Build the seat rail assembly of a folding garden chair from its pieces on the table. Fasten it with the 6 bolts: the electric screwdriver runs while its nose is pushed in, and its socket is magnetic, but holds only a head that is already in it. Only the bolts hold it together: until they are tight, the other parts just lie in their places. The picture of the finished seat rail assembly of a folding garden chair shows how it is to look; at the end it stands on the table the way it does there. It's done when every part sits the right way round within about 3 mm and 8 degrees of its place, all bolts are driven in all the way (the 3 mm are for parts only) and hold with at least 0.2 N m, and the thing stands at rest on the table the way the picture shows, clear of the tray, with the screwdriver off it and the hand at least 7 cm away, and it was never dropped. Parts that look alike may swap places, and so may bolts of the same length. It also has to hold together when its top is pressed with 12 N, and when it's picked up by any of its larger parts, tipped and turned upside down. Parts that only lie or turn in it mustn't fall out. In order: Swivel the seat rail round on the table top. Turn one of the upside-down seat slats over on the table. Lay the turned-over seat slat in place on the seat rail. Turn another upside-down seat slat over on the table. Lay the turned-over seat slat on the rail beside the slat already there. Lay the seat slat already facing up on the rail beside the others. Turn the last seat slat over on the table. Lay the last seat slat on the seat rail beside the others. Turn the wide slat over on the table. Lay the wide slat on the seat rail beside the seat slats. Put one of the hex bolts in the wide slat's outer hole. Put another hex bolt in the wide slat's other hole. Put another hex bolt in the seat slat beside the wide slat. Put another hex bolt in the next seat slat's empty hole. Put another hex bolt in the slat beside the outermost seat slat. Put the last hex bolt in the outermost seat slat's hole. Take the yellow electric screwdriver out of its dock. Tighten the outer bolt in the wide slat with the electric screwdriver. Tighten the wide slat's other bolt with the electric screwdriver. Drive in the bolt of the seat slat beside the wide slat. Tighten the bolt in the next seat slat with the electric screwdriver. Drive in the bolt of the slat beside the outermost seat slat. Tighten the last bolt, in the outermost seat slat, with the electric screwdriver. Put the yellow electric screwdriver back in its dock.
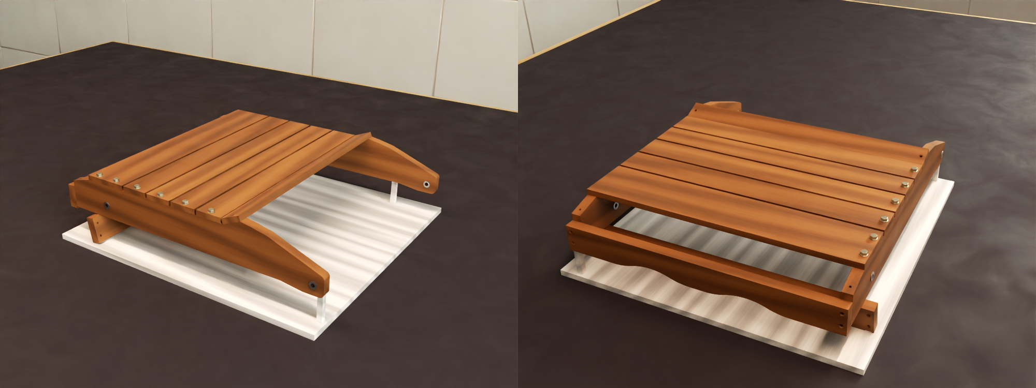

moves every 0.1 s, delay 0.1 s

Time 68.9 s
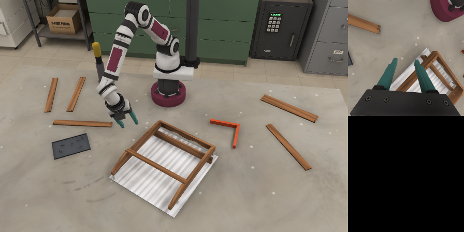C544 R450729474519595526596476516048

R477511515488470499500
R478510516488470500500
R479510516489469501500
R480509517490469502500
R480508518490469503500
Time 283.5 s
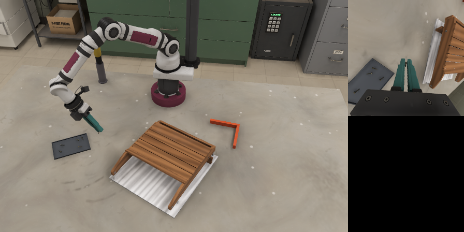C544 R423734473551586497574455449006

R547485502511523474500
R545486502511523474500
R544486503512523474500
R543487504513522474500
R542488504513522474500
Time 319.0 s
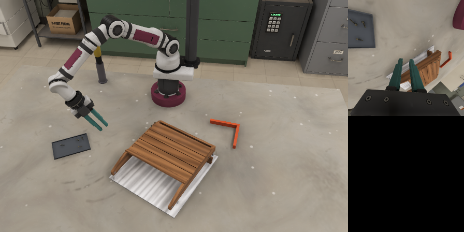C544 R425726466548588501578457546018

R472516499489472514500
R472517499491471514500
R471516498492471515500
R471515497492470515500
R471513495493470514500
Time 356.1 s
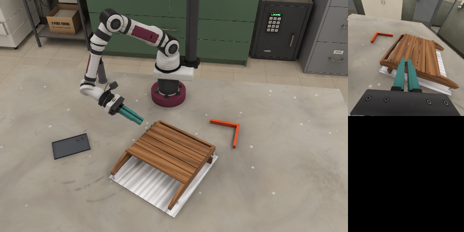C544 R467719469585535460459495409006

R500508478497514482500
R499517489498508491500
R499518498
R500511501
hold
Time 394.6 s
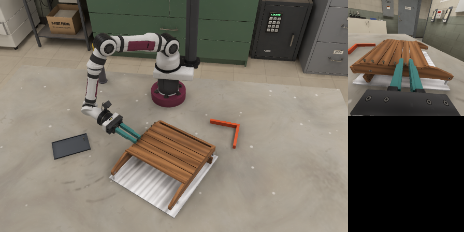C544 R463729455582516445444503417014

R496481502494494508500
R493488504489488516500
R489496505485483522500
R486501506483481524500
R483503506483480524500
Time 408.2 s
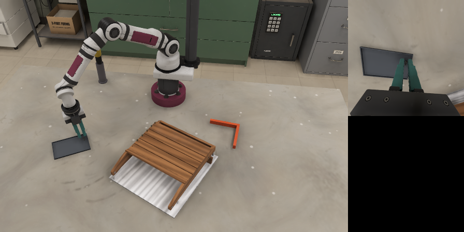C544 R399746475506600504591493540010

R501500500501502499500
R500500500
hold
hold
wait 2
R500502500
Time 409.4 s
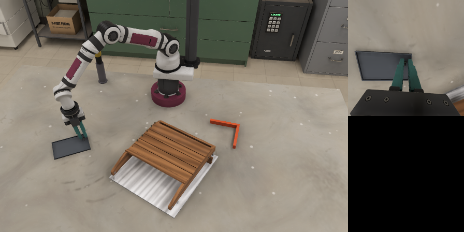C544 R400748475510599505593489535010

R500503500
R500502500
R500503500
hold
R500500500
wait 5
R500500500500500500490
hold
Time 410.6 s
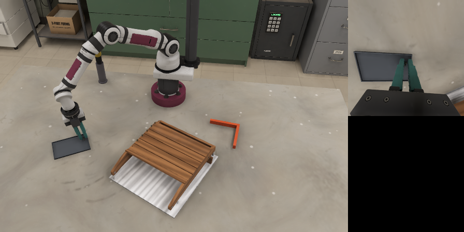C544 R400749475510599505593489535010

hold
hold
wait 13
R500494499500501500500
R502482499500502500500
R508477496500508496500
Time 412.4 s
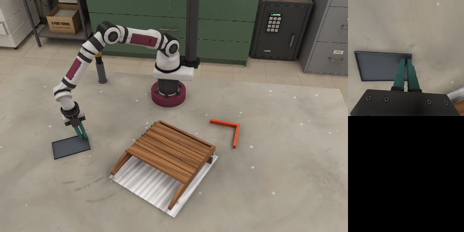C544 R400748475510599505593489534006

R518480491501519490500
R525485486503527486500
R528488484504529485500
R529490482504529483500
R529489480505529482500
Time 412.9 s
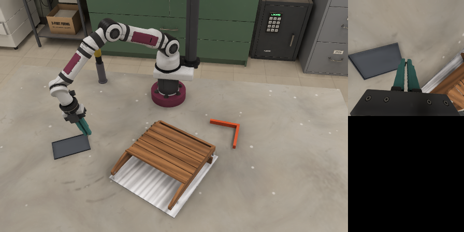C544 R409738470526596502596474500006

R529487479506529482500
R529487480507528481500
R530486481508526480500
R531486482508525479500
R531486483509525478500
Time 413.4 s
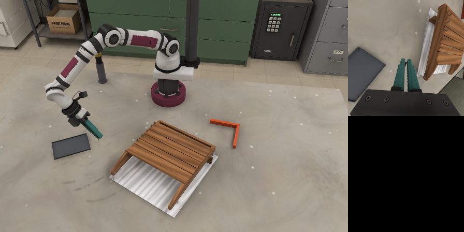C544 R424732461554584492571450451006

R530486485510524477500
R529487486511523477500
R528487488512522477500
R527488490512521476500
R525489492513520475500
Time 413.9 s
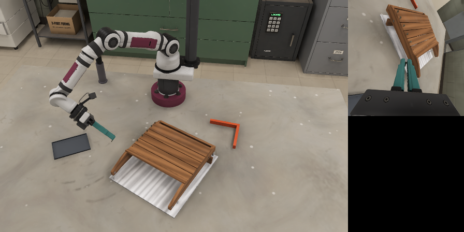C544 R440726454576561478521445419006

R523490493514520476500
R521491494514520476500
R519493495514519476500
R516494495515518476500
R513497495515517477500
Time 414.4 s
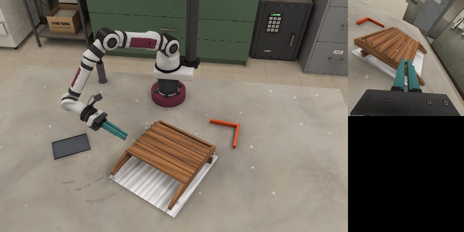C544 R453721451586533460469470410006

R510502495514515478500
R507509496510511484500
R503516498505506492500
R501516500
hold
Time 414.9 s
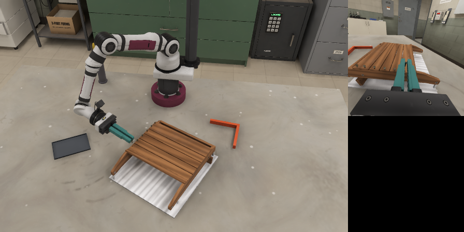C544 R458723449582516445444502417006

R500502500
hold
hold
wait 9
R500500500498500501500
R500500500496500503500
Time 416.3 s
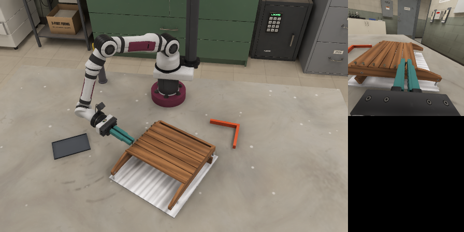C544 R459725449582516445444502417006

R500500500494500504500
R500500500494500504500
R500500500496500503500
hold
hold
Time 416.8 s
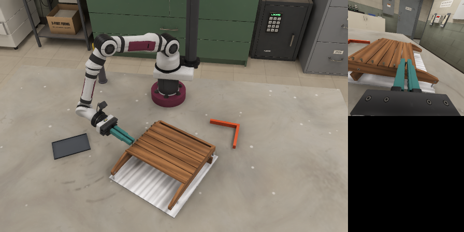C544 R459726449581516444444492417006

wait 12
R500501500
R500502500
R500502500
R500502500
R500503500
hold
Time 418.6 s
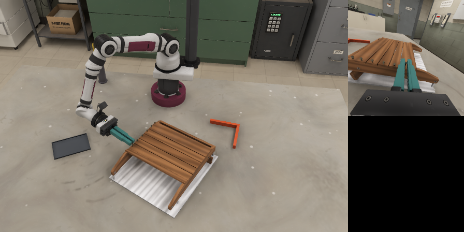C544 R459726449581516444444492417006

R500502500
R500503500
R500503500
R500503500
R500503500
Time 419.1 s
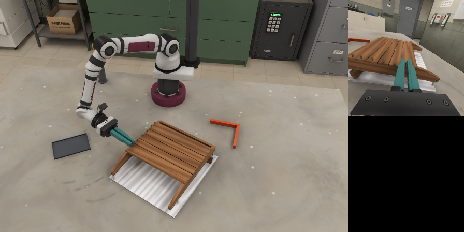C544 R458728449581516444444492417006

hold
R500501500
hold
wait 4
R500500500500500500514
R500500500500500500508
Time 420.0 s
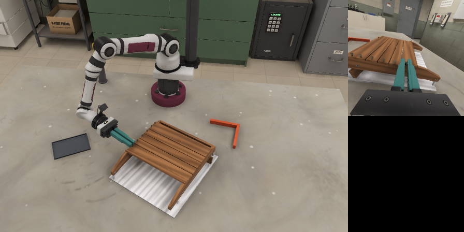C544 R458729449581516444444492417006

hold
hold
hold
hold
hold
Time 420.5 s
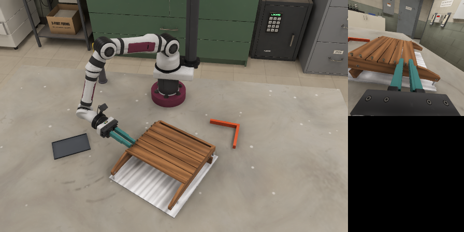C544 R458729449581516444444492417014

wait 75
R500500500500500500540
R499490502500500500540
R497479505500500501540
R490476517501500507536
R481481532502500513500
R477488543504500517500
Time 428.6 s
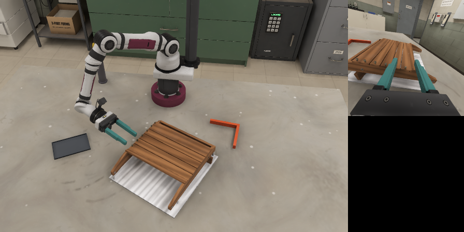C544 R457722452580520443444490418055

R477493548505500518500
R479495550505500518500
R481496551506499518500
R482497552508499518500
R482497553509499518500
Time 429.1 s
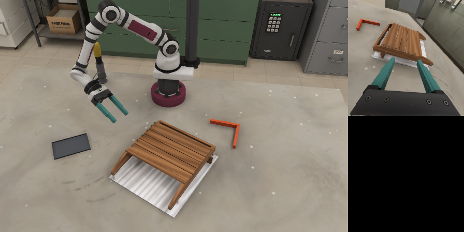C544 R445717477568548444448478417062

R483496554509500518500
R483495554510500519500
R483494554511500519500
R482492553512500518500
R482491553513501518500
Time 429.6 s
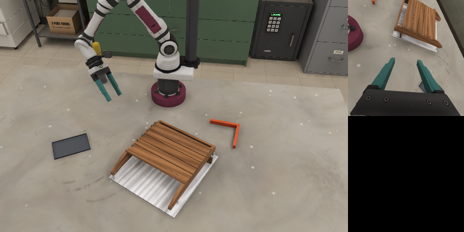C544 R436714505545576453454474415062

R482489553514502519500
R481487554515502518500
R481485554515503518500
R482482553515503518500
R483480553516504517500
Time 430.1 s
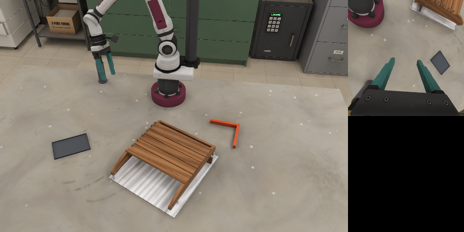C544 R426707533515595471458479412062

R484478552516504516500
R484476552516504516500
R482475551516504514500
R478474550516504513500
R473476547514504511500
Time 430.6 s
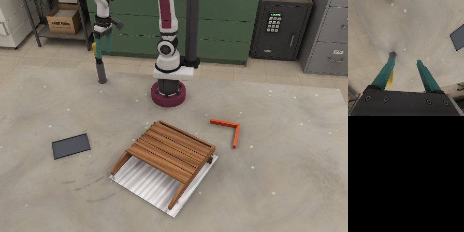C544 R418695559484599496456489411062

R469479544512503509500
R474490534509502507500
R484502521506502505500
R492505511
R497503504502500501500
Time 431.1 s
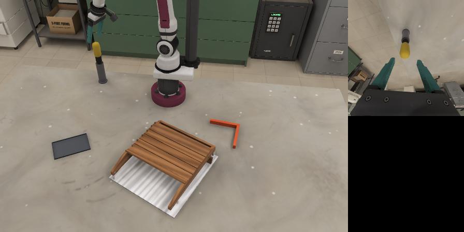C544 R406688578470595513452498412062

R499500501
hold
hold
hold
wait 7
R500503500500500500492
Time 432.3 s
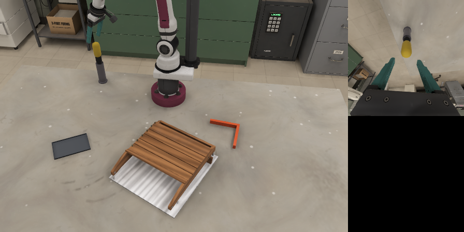C544 R405688579470594515452499412062

R499511501
R499520501
R500529500
R500533500
R500532500
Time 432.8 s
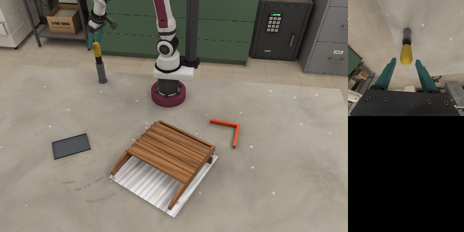C544 R405698579470594515452499412054

R500528500
R501522500
R501516500
R500508500
hold
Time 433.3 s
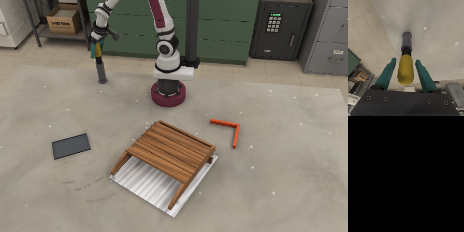C544 R405711579470594515452499412054

hold
R500500500500500500460
R500500500500500500460
R500500500500500500460
R500500500500500500460
R500500500500500500490
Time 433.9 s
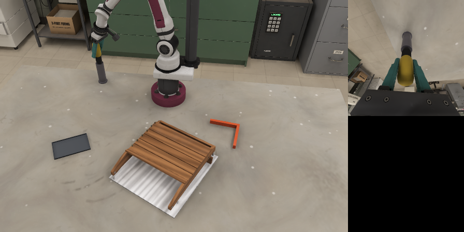C544 R405711579470594515452499412035

R500500500500500500490
R500500500500500500490
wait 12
R500495500
R500485500
R500473501
R500463501
R500455500
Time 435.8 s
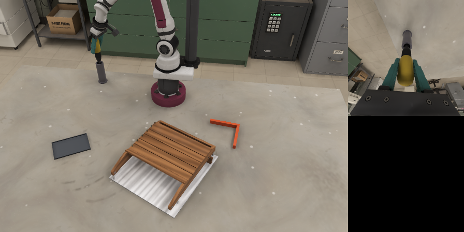C544 R405703579470594515452499412035

R499449500
R499448498500499500500
R499449493501496499500
R497460481501489498500
R495481463501478497500
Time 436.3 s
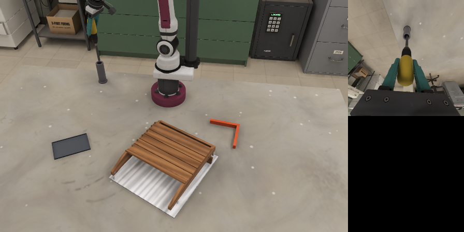C544 R405677577470594514456500410035

R495499449501470496500
R497505443500466495500
R501505442500465495500
R504504443500465496500
R508504443499465496500
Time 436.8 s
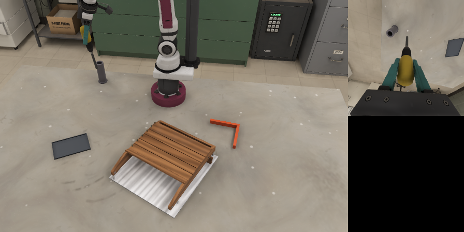C544 R403676550474597502510505401035

R512504445499465496500
R516504447500465496500
R520504449500465496500
R522503450499465497500
R525503451498465497500
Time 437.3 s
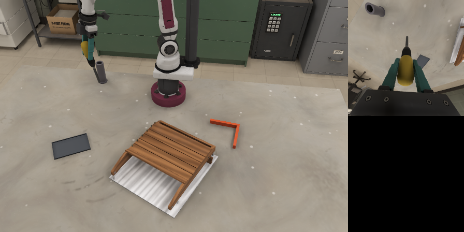C544 R410679523484598490567503426035

R528503453498464497500
R532503455499464497500
R535502457498465498500
R537502460498465497500
R539502463497465497500
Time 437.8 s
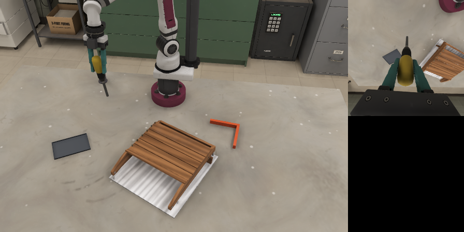C544 R426680498497598482598500481035

R541501466497465497500
R543500469497465498500
R544500472497465497500
R546500475496465497500
R547500478496465497500
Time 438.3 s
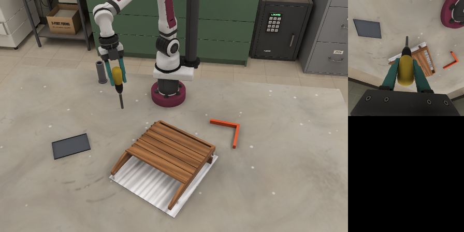C544 R447681481513598482590496543035

R548500481496466496500
R549501484495466496500
R549501488495466496500
R547502492495467496500
R538507496496474496500
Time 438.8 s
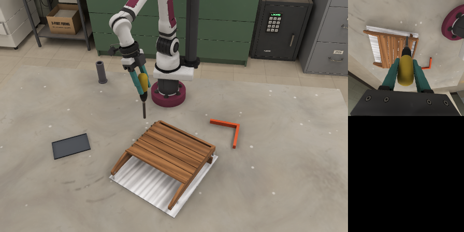C544 R473682472527596488547498588035

R522514498498485497500
R509516499499494498500
R503509500
hold
hold
